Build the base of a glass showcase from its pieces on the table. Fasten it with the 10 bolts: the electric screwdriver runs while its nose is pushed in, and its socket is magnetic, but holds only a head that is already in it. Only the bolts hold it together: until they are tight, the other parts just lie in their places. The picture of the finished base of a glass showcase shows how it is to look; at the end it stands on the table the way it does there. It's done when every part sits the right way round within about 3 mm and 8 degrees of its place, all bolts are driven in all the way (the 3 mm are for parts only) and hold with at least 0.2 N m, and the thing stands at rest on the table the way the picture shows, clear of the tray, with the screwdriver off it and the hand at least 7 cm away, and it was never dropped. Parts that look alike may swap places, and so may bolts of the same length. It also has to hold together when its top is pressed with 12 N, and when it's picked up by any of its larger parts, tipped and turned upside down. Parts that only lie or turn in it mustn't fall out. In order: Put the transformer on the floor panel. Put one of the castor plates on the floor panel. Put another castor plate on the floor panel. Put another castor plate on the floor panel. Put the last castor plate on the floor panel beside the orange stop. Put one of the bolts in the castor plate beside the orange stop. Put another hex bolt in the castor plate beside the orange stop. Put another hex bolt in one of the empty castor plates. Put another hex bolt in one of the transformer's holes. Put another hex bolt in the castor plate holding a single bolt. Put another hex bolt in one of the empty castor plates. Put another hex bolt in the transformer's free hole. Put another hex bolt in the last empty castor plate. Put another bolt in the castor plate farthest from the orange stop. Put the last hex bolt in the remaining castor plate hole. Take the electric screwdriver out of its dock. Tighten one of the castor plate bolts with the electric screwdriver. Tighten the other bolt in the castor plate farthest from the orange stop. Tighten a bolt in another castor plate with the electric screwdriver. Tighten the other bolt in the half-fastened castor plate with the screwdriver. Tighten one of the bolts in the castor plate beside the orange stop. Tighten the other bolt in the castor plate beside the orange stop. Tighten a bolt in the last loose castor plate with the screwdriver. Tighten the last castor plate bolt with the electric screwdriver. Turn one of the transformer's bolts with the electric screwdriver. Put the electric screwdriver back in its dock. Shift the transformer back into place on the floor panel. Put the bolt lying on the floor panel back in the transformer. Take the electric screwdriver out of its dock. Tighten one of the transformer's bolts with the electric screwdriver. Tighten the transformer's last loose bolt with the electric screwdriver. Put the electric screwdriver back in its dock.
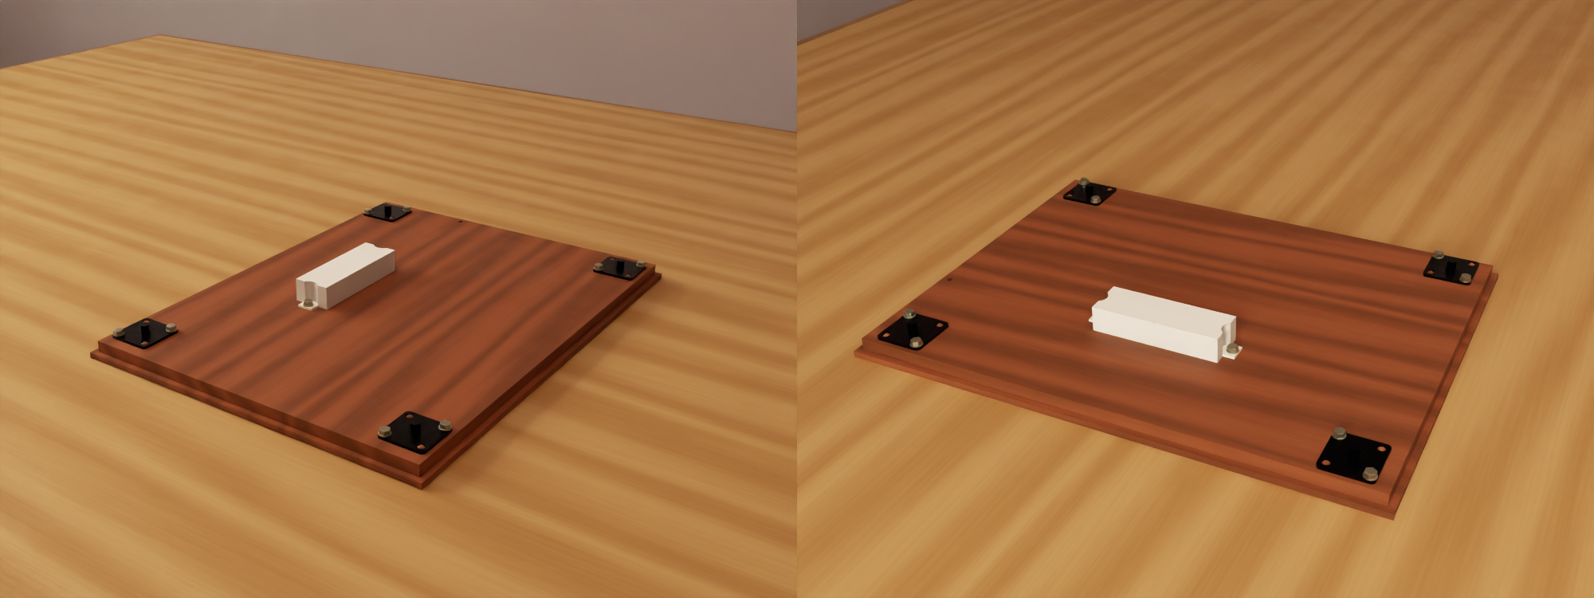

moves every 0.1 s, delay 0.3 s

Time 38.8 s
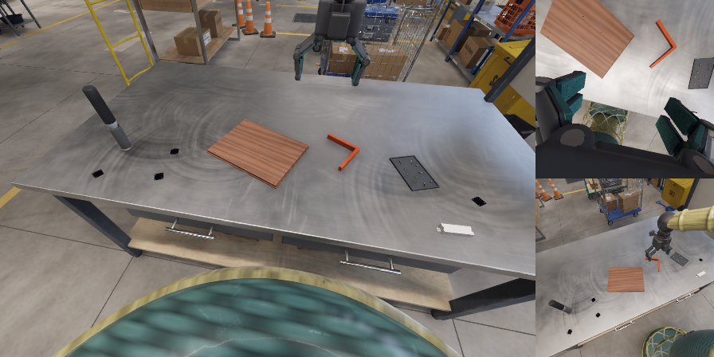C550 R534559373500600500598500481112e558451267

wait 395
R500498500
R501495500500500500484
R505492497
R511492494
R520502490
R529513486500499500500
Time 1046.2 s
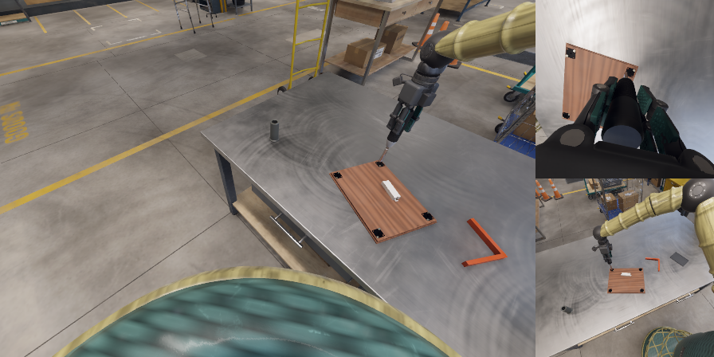C550 R614614404499600495595502533034e631500302

R501500495
R501502497
R500503499
R499503499
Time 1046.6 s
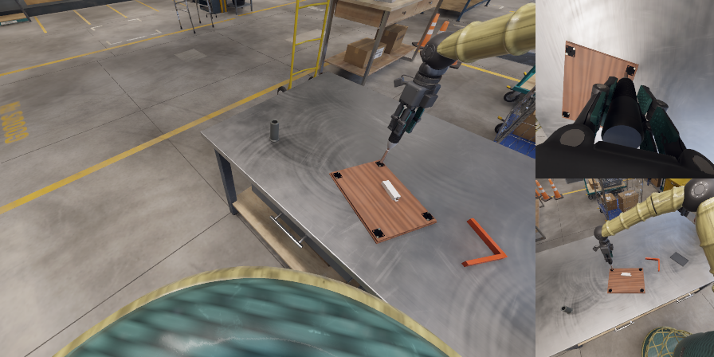C550 R615614403499600495595502533034e632500301

R499503499
R500502499
R500502500
R500502500
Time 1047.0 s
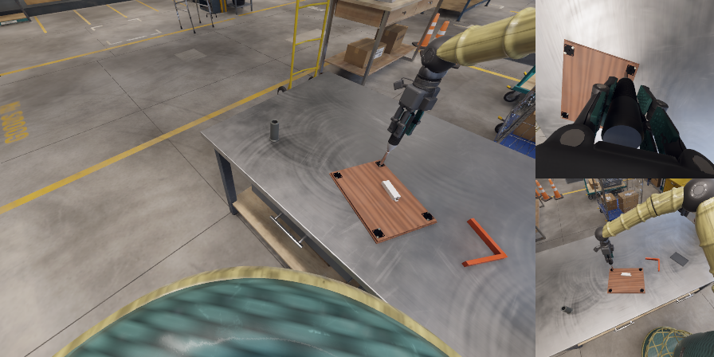C550 R615616402499600495595502533034e633500301

R499501500
R499500500
R499500500
R499501500
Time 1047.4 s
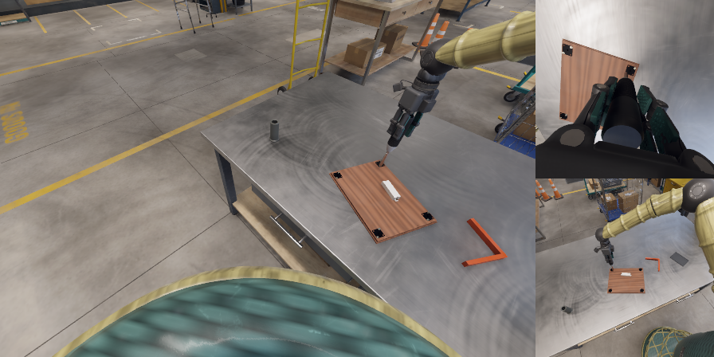C550 R615618402499600495595502533034e633501301

hold
R500502500
hold
R500502500
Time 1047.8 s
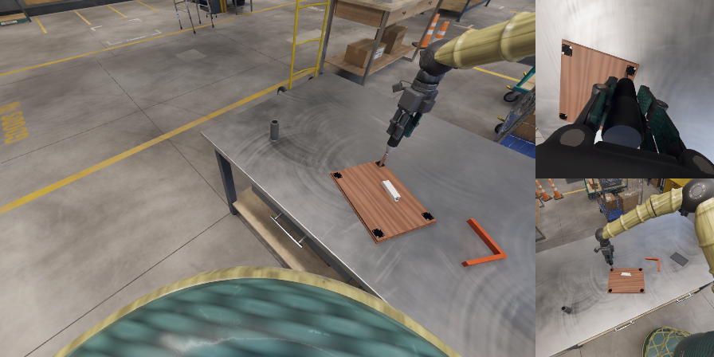C550 R615618402499600495595502533034e633501302

R500503500
hold
R500503500
R500503500
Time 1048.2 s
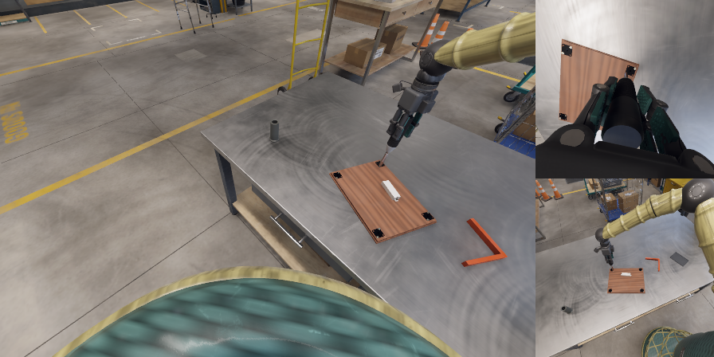C550 R615618403499600495595502533034e633502302

R499503500
R499504500
R500504500
R500504499
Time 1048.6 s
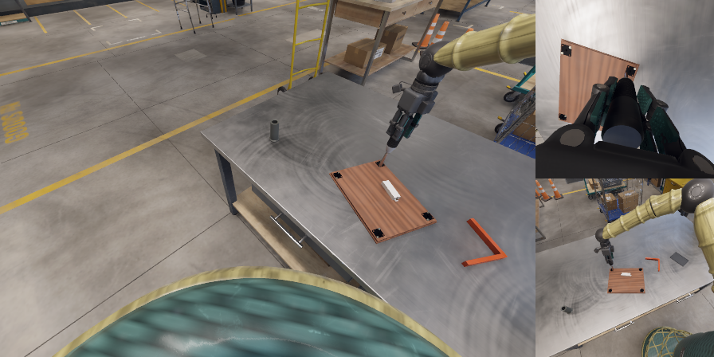C550 R615619403499600495595502533034e633502302

R500504499
hold
R500504500
hold
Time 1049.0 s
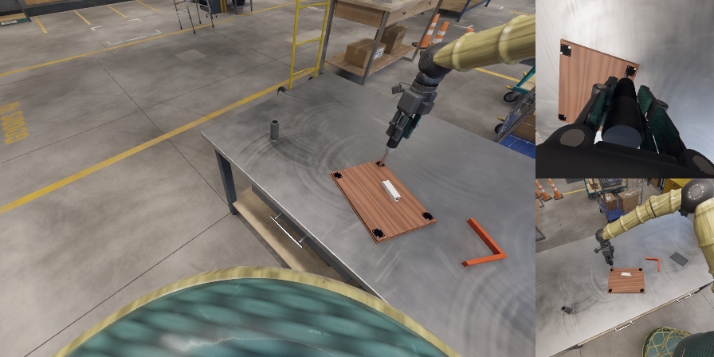C550 R615620403499600496595502533034e633502302

hold
R500504500
hold
R500504500
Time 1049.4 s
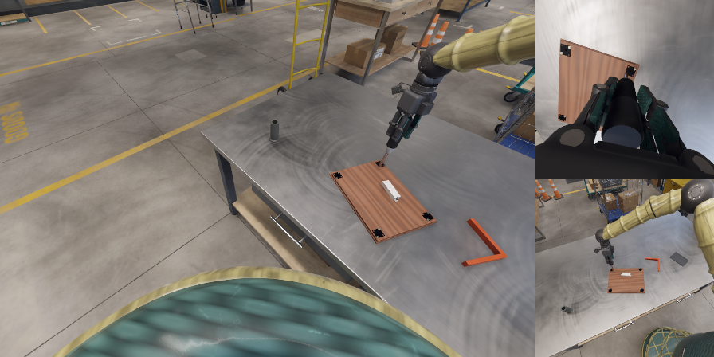C550 R615620403499600495594502533034e633502303

hold
R500504499
hold
hold
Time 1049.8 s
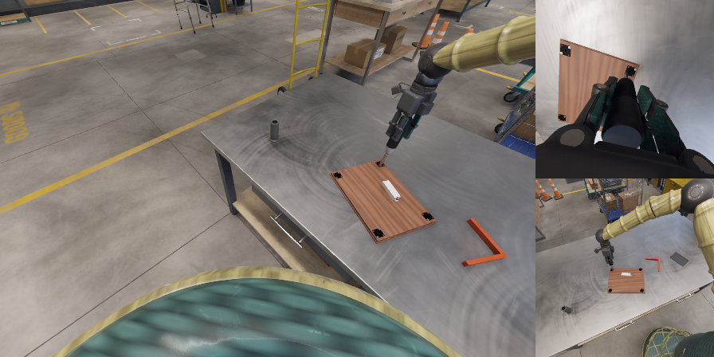C550 R615620403499600495594502533034e633502303

R500504500
hold
R500504500
hold
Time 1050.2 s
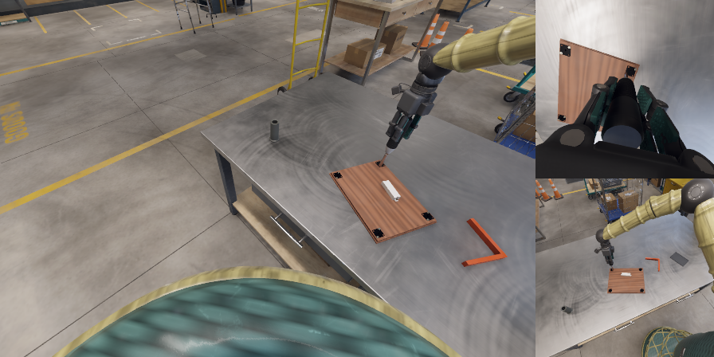C550 R615620403499600496594502533034e633502303

hold
R500504500
hold
R499504500
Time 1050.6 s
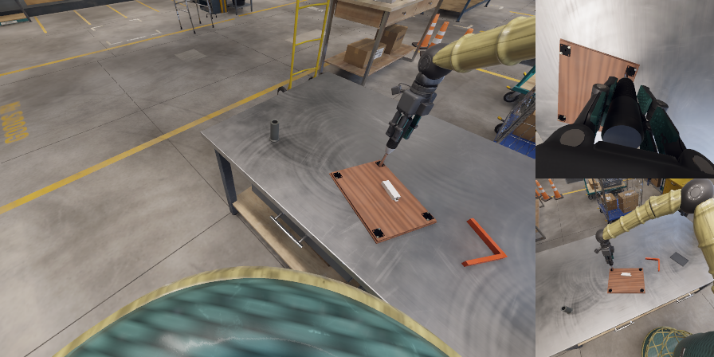C550 R615620403499600495594502533034e633502303

hold
R499505500
hold
hold
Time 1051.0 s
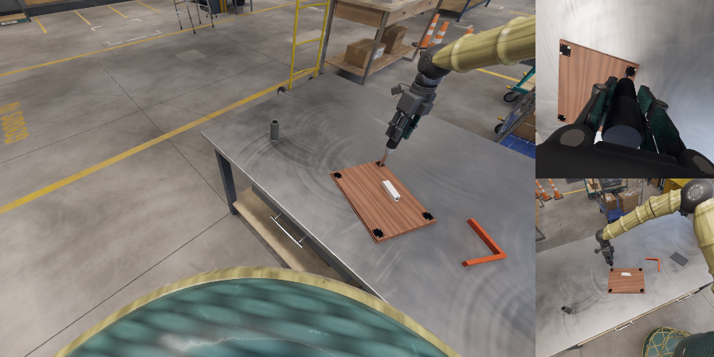C550 R615620403499600495595502533034e633502303

hold
R500505500
hold
hold
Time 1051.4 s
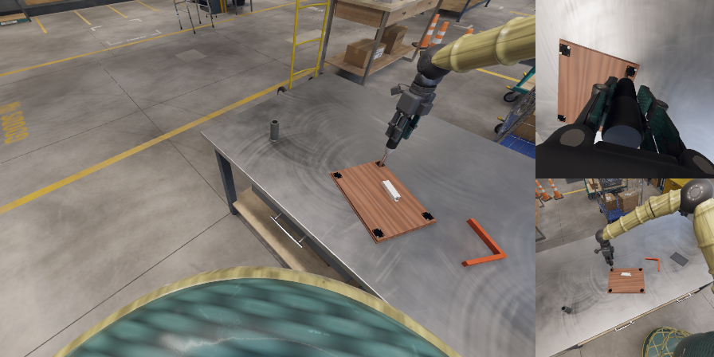C550 R615621403500600495594502533034e633502303

hold
hold
hold
hold
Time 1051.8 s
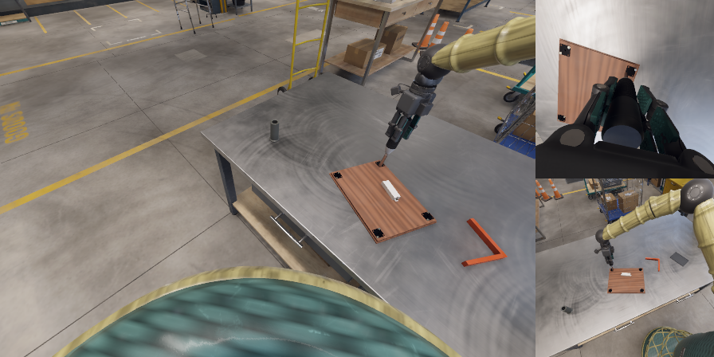C550 R615621403499600495594502533034e633502303

hold
hold
hold
hold
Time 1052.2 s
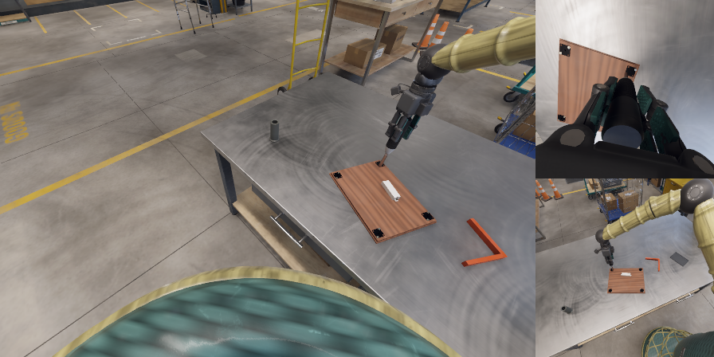C550 R615621403499600495594502533034e633502303

hold
hold
hold
hold
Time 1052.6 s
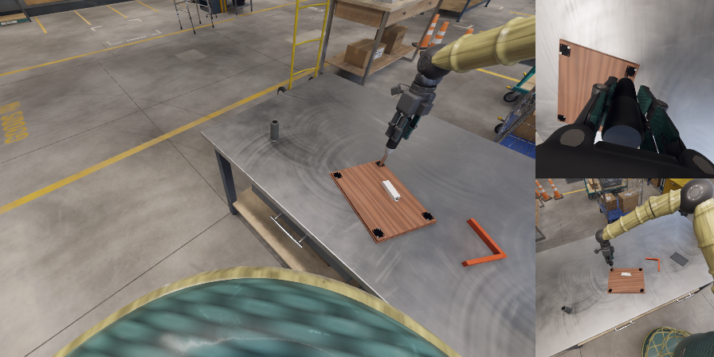C550 R615621403499600495594502533034e633502303

hold
hold
hold
hold
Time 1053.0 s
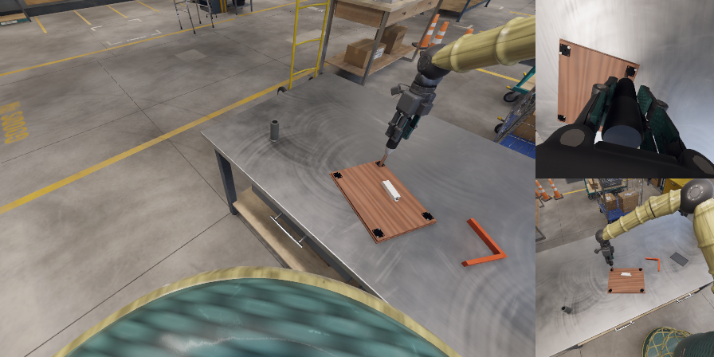C550 R615621403499600495595502533034e633502303

hold
hold
hold
hold
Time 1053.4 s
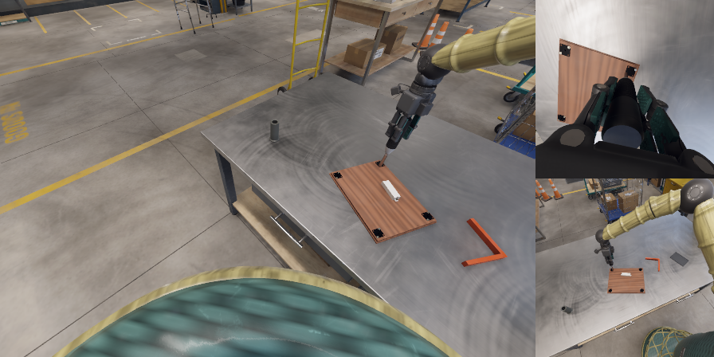C550 R615621403499600495595502533034e633502303

hold
hold
hold
hold
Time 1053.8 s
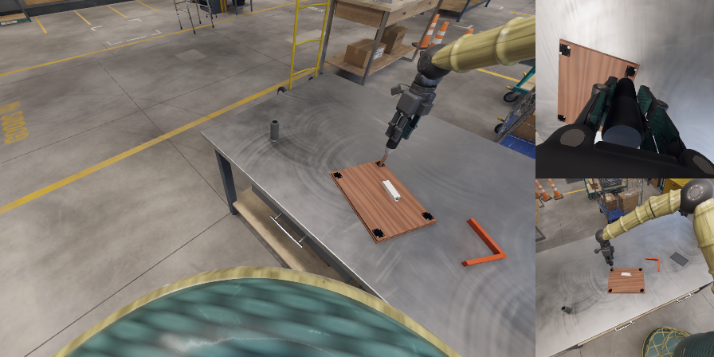C550 R615621403499600495595502533034e633502303

hold
hold
hold
hold
hold
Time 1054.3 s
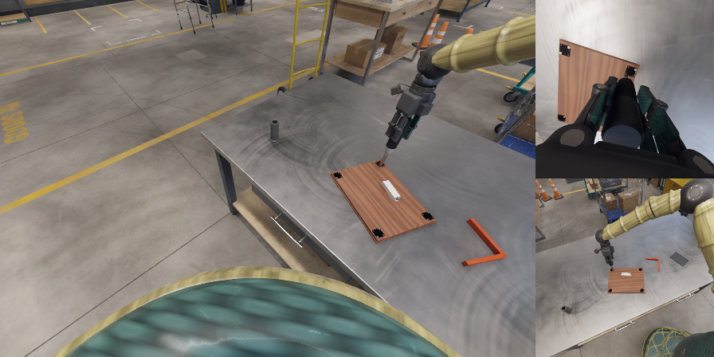C550 R615621403499600495595502533034e633502303

hold
hold
hold
hold
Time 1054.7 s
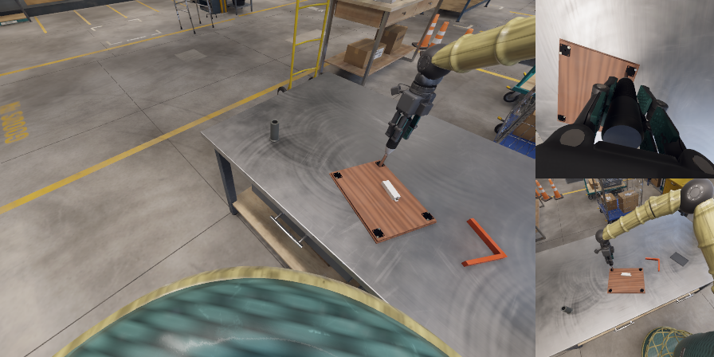C550 R615621403499600495595502533034e633502303

hold
hold
hold
hold
hold
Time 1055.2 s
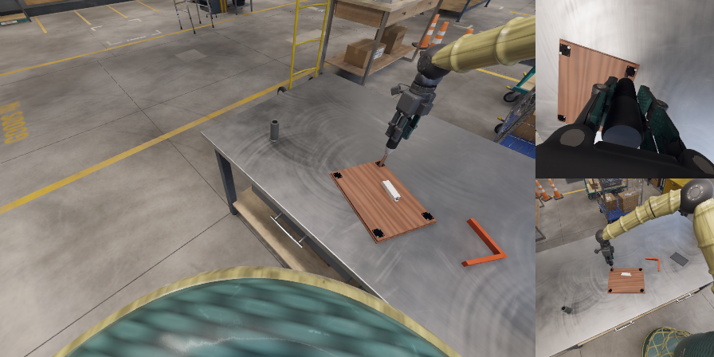C550 R615621403499600495595502533034e633502303

hold
hold
hold
hold
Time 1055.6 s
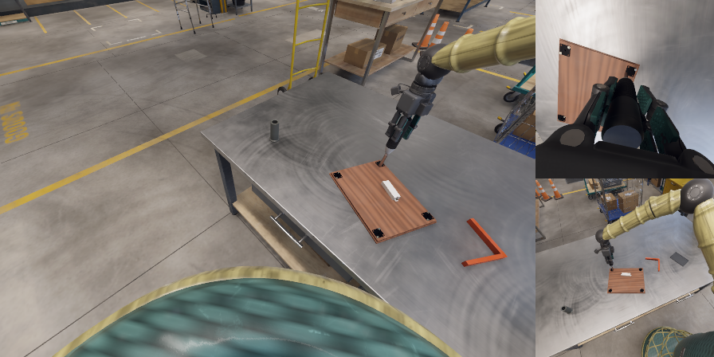C550 R615621403499600495595502533034e633502303

hold
hold
hold
hold
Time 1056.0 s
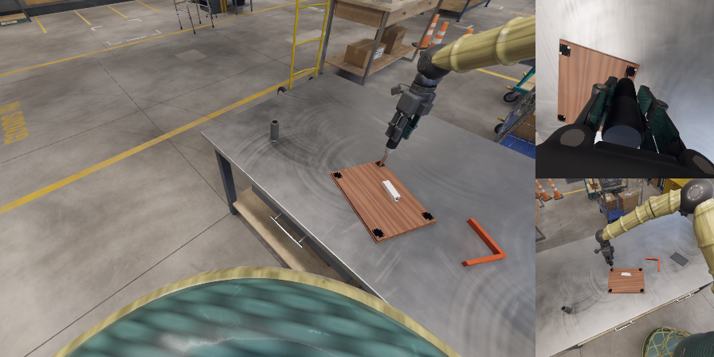C550 R615621403499600495595502533034e633502303

R501503500
R502502500500500501500
R505500502499500503500
R510501504498500506500
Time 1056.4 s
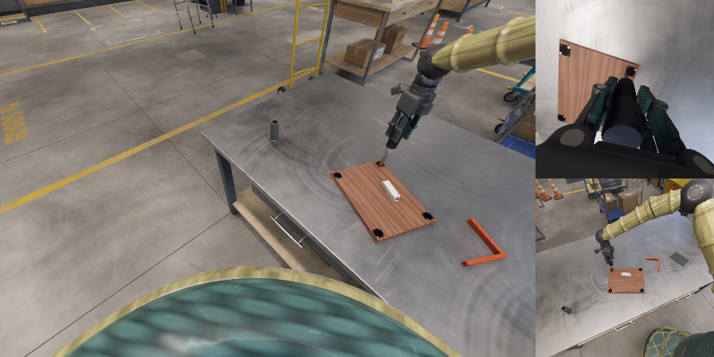C550 R615621403499600495595502533034e633502303

R515502505497501510500
R518504506496501512500
R520505506496501513500
R520507506496501513500
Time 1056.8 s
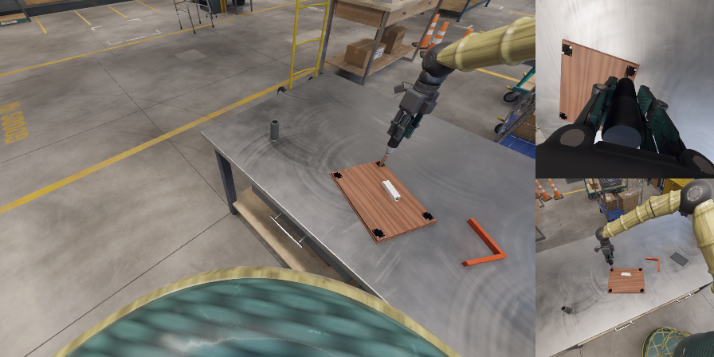C550 R618620404494600493594508533034e636505303

R520508506496501513500
R518508506496501512500
R514507505497501509500
R508503503499501505500
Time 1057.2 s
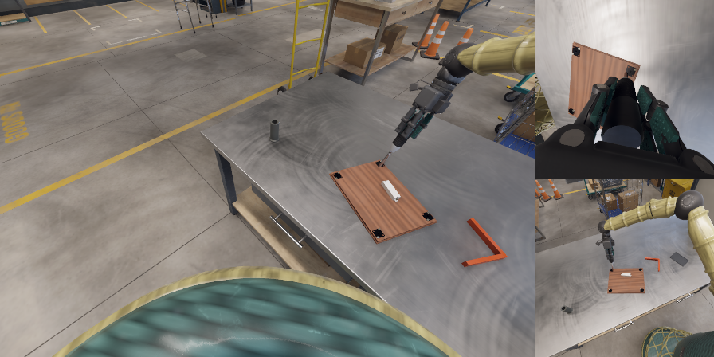C550 R626621406473595486591530530034e645519304

R504497501500500502500
R501492500e503500497
R499486500501500499500
R496484501501500497500
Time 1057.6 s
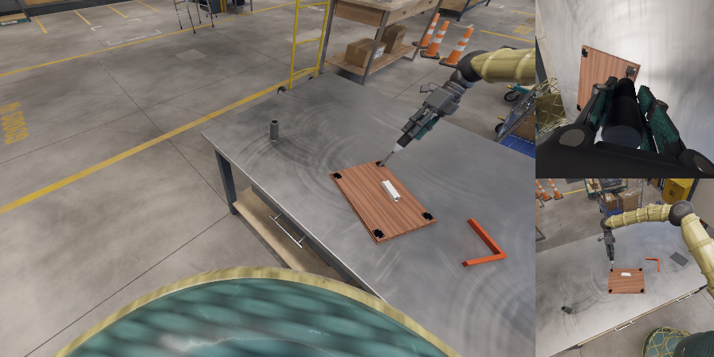C550 R632624408458589481585546527034e648530307

R490485502503500493500
R483486504505500487500
R476487504506500482500
R473488504507500479500
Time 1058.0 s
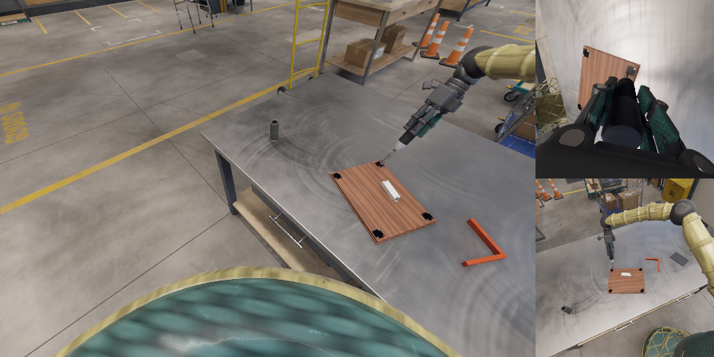C550 R632620409460590482585544528034e648528306

R474491504506500480500
R479494503504500485500e472473505
R488497502503500491500
R495499501502500496500
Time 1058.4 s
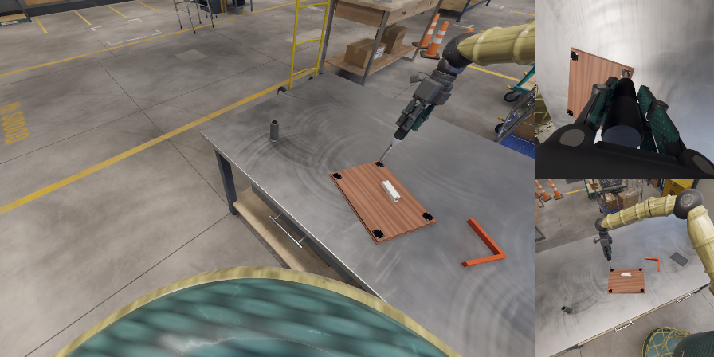C550 R624616410483598491593519531034e639513305

hold
hold
hold
hold
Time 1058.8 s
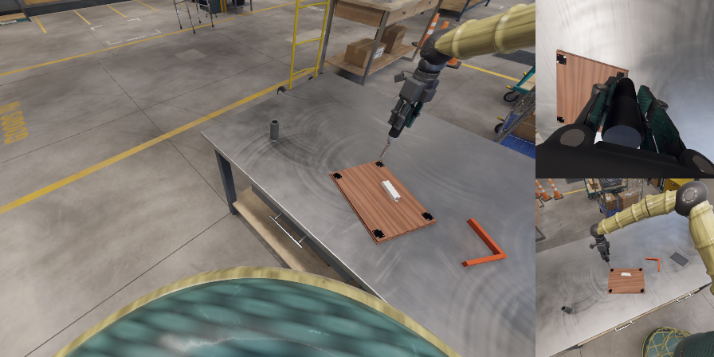C550 R618615411499600496595502531034e631504306

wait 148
R499498499
R500498498
R501498497
R501499496
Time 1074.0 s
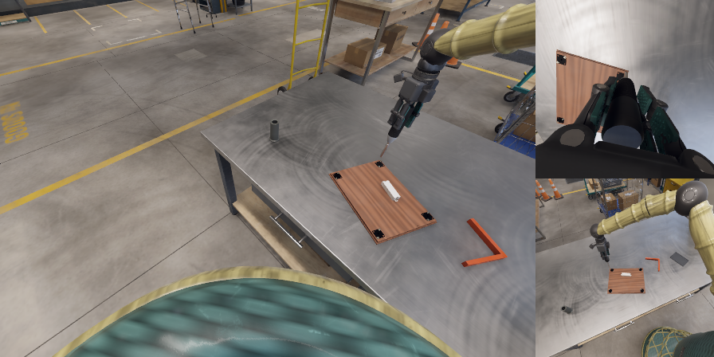C550 R618615411499600496595502531034e631504306

R501500495
R501501495
R501501497
R500502499
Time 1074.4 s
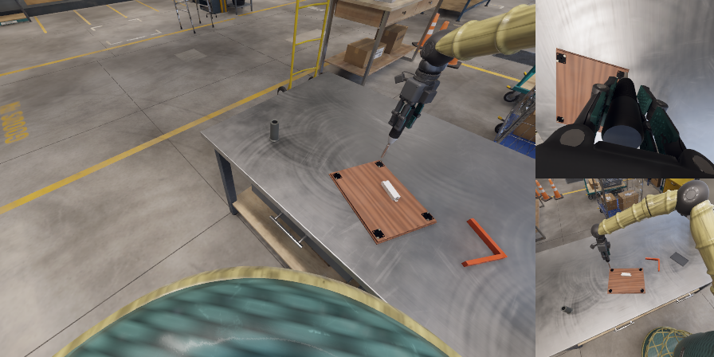C550 R618615410499600496595502531034e631504305

R500503499
R500503499
R499501499
R499501500
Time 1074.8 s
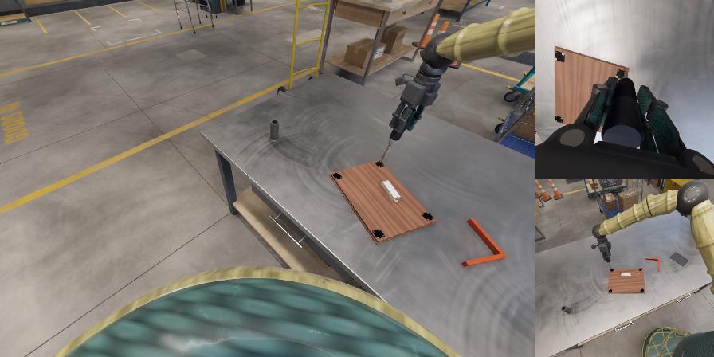C550 R619617409499600496595502531034e632504305

R499501500
R499501500
hold
hold
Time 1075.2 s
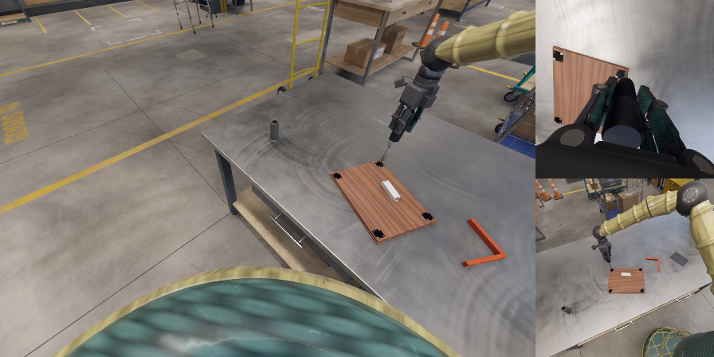C550 R619618409499600496595502531034e632505305

R498500500
hold
R497500499
hold
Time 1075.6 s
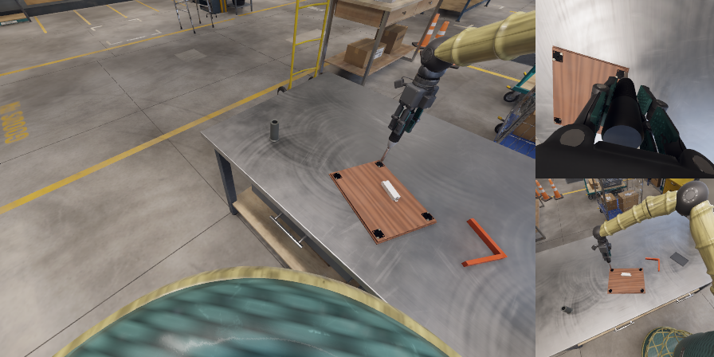C550 R619618409499600496595502531034e632505306

R498500499
R498500500
R498500501
R498499501
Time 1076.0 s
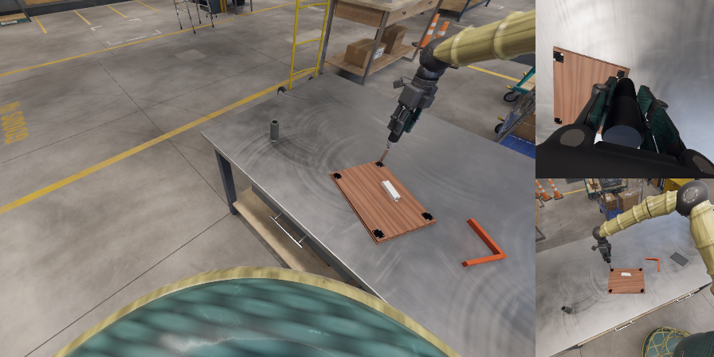C550 R618618409500600496595502531034e632504306

R498498500500500500500
R498498499
hold
hold
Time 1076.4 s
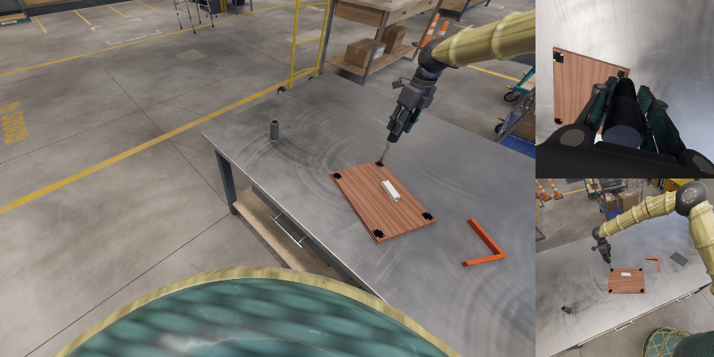C550 R618619409500600496595501531034e631505306

R499496500
R499495500
R499494499
R499494499
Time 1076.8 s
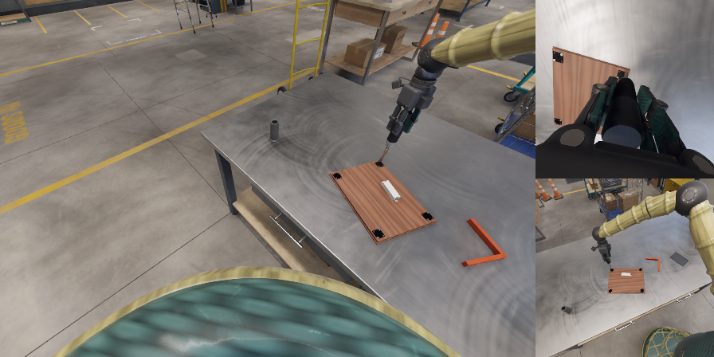C550 R617619409500600496595501531034e631504306

R500494499
hold
R501497499
R502498500
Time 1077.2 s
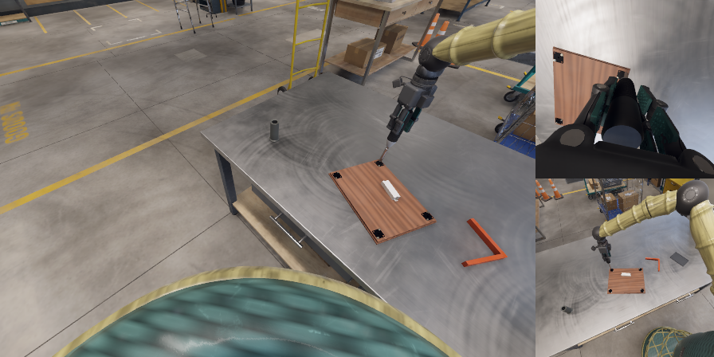C550 R617618409500600496595502531034e631504306

R501498500
R500499500
R499500499
hold
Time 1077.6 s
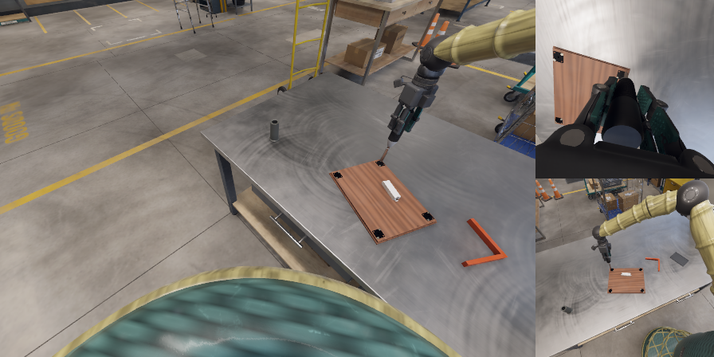C550 R618618409499600496595502531034e631504305

R499499499
hold
hold
hold
